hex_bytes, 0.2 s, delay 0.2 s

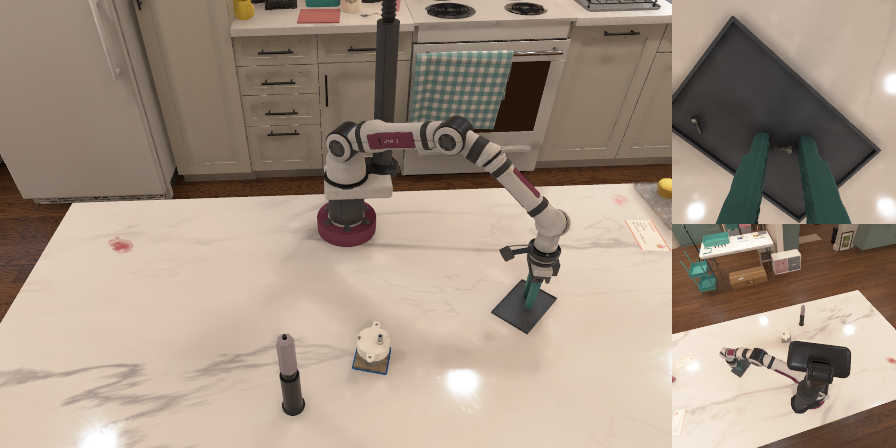R 451 949 836, 1 100 0, 14 0 99, 23. Camera 964, -1 64 77, 100 2 0

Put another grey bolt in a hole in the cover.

7F28007B0800800800B70
